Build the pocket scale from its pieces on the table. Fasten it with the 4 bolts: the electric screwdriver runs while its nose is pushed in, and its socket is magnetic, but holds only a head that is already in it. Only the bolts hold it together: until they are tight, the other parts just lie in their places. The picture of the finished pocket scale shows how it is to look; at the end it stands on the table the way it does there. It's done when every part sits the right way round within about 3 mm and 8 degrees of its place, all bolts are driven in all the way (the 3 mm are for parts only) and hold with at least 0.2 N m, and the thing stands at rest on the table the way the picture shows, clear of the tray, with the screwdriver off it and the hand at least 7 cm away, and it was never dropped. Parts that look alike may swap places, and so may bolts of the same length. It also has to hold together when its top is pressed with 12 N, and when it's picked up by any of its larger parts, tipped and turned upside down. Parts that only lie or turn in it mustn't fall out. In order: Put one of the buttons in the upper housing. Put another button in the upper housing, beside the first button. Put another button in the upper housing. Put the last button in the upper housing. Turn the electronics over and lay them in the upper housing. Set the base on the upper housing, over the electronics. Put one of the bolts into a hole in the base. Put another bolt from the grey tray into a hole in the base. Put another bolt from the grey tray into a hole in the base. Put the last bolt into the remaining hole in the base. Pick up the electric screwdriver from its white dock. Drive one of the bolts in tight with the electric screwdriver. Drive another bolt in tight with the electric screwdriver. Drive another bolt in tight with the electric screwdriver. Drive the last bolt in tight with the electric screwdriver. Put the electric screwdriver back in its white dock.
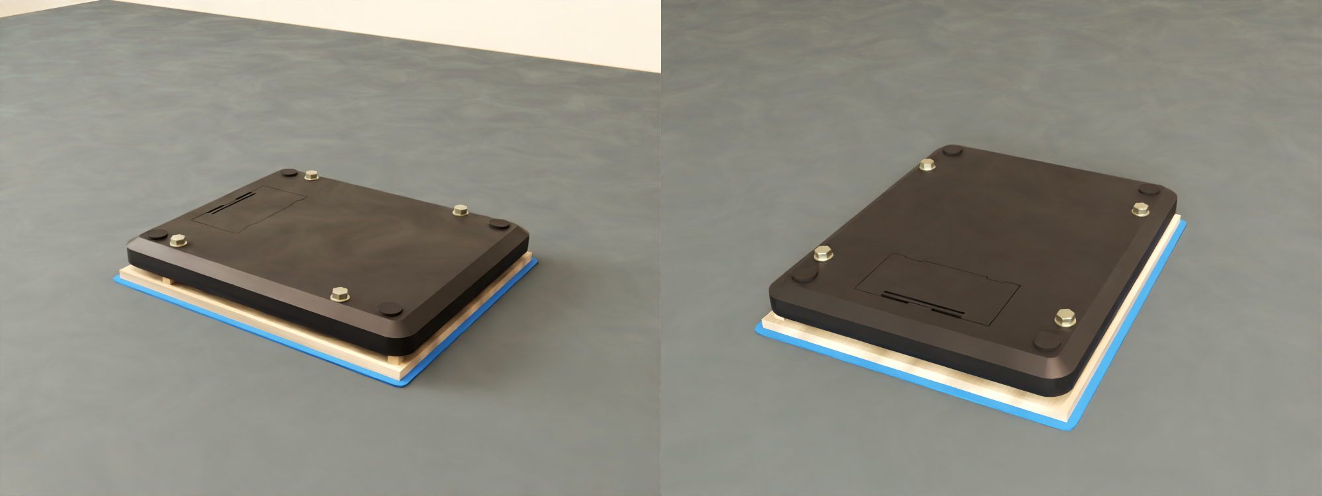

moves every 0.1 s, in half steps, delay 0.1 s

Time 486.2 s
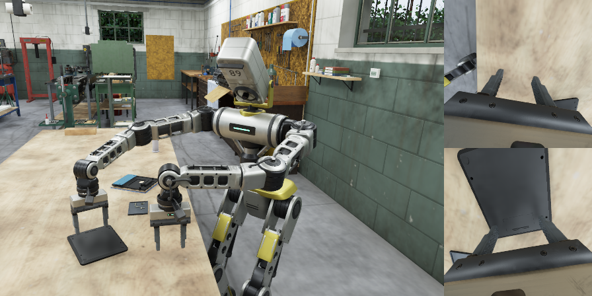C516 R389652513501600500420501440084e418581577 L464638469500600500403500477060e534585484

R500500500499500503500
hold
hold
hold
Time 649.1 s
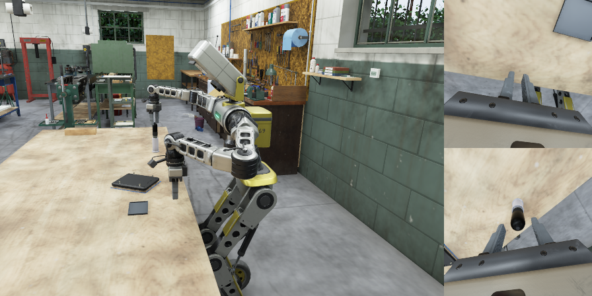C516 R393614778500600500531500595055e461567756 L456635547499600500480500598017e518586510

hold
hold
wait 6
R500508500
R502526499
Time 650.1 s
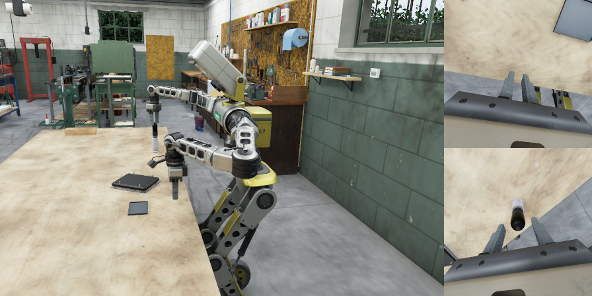C516 R393614778500600500531500595055e461567756 L456635547499600500480500598017e518586510

R502544499
R501552497
R501552497
R501546497
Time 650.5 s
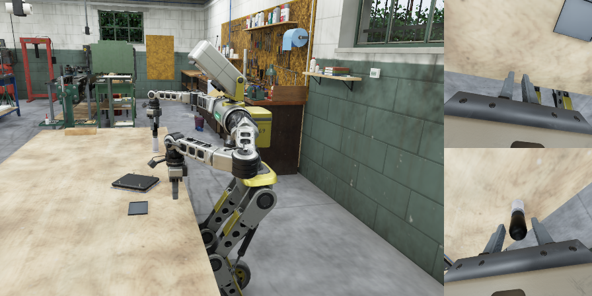C516 R393623777501600500531500595055e462569756 L456635547499600500480500598017e518586510

R500534500
hold
R500504500
hold
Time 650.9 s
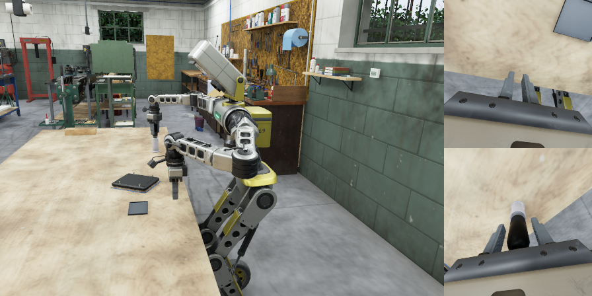C516 R393629777500600500531500595055e462571757 L456635547499600500480500598017e518586510

R500500500500502500460
R500500500500502500460
R500498500500500500460
R500500500500500500490
R500500500500500500490
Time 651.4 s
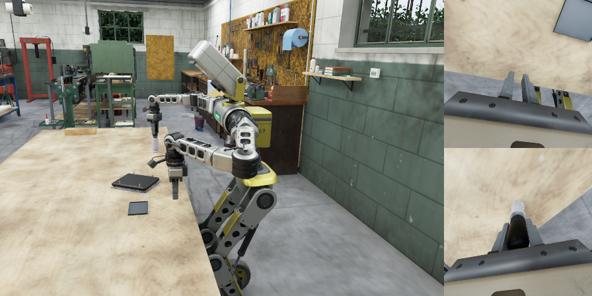C516 R393629777500600500532500595032e462571757 L456635547499600500480500598017e518586510

R500500500500500500490
R499492498
R499476498
R500462500
R500460500
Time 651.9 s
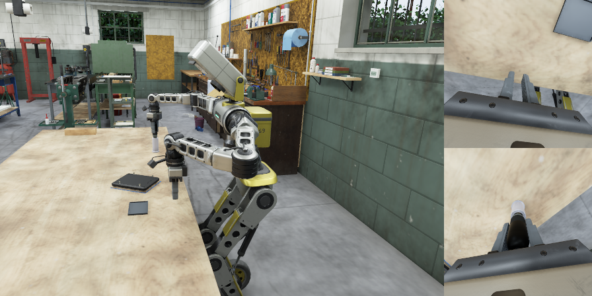C516 R393627777501600500532500595032e462570757 L456635547499600500480500598017e518586510

R500470500
hold
hold
R500498500
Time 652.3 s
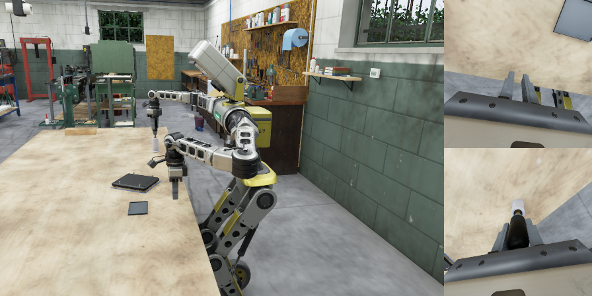C516 R393622777500600500532500595032e462569757 L456635547499600500480500598017e518586510

hold
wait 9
R500482500
R500460500
R499436498
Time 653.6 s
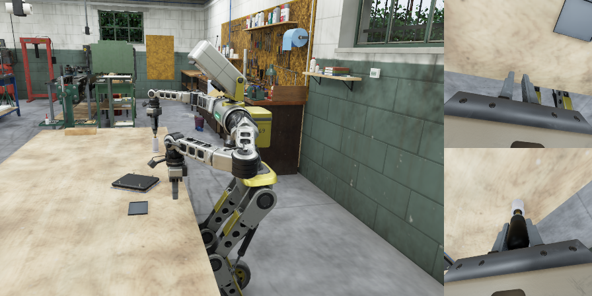C516 R393619777501600500532500595032e462569757 L456635547499600500480500598017e518586510

R500422496
R499428477
R499444451
R497468424
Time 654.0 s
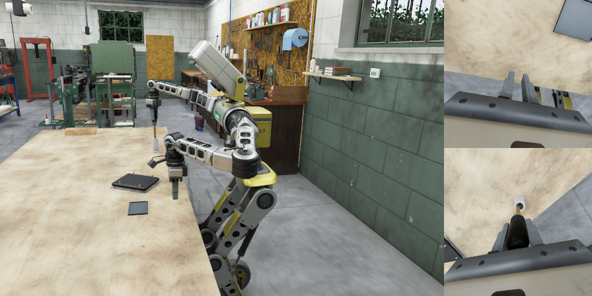C516 R393605774500600500532500595032e461566756 L456635547499600500480500598017e518586510

R498488406
R499502397
R501506392
R498508390e494496496
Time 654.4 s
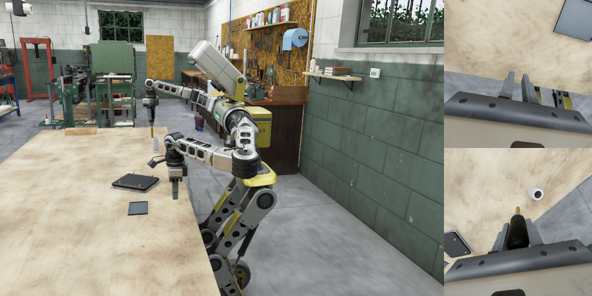C516 R393603754500600501532499595032e462566756 L456635547499600500480500598017e518586510

R495510392
R495512392 L500500500
R497514393
R499512392
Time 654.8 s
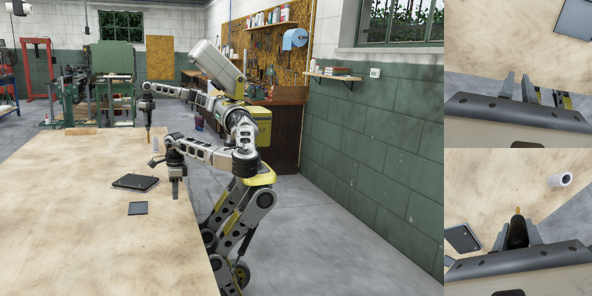C516 R392605731500600501532499595032e459565755 L456635547500600500480500598017e518585510

R497512393e465490473
R496512391
R496510391
R497510393
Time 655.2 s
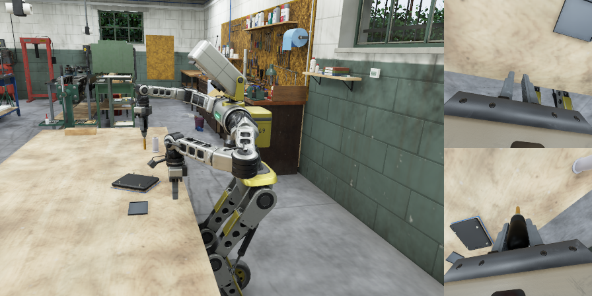C516 R391608708501600501532499595032e451564749 L456635547499600500480500598017e518586510

R496512396
R496512396e455492447
R494512395
R494512395
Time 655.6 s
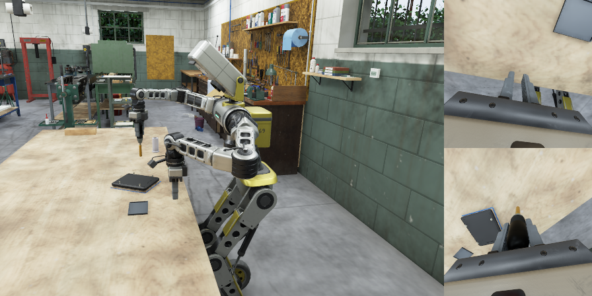C516 R391611686501600501532499595032e441563739 L456635547499600500480500598017e518586510

R497514393
R499516397e463498431
R497516402
R496520428
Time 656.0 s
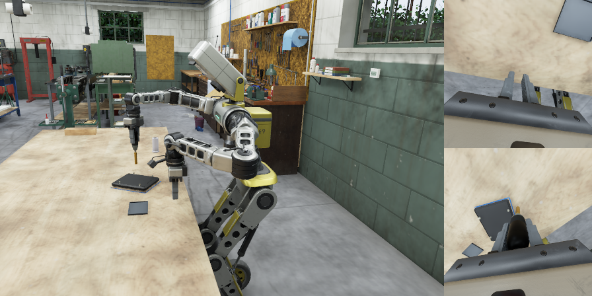C516 R390615663501600500532499595032e432563724 L456635547499600500480500598017e518587510

R498526458
R499526483
R500522494
R499514498
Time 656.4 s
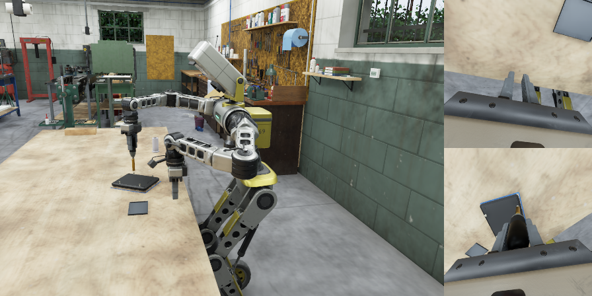C516 R389620655501600500532500595032e428565715 L456635547499600500480500598017e518587510

hold
hold
hold
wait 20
R503502501
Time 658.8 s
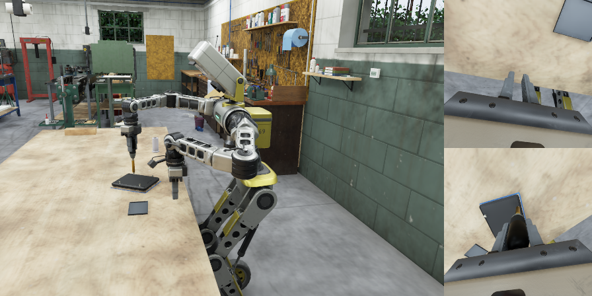C516 R389621655501600500532500595032e428566715 L456635547499600500480500598017e518587510

R503504501
R501506502
R500506500
R500506500
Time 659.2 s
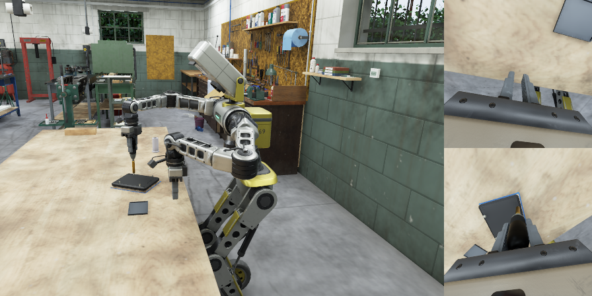C516 R389622655500600500532500595032e428566715 L456635547499600500480500598017e518587510

R502510499
R502512499
R500512500
R500514500
